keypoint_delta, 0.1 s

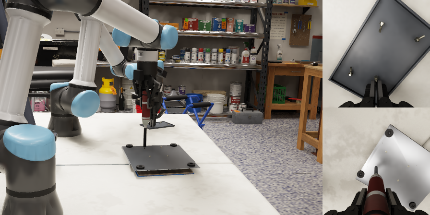R -45 275 1493, 0 100 0, 72 0 -69, 32. L -24 456 1934, -2 100 -5, 93 0 -37, 2. Camera 485, 1 19 98, 100 -4 0

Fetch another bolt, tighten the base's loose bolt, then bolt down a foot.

R500499500507500493493500507 L500500500496500502504500498
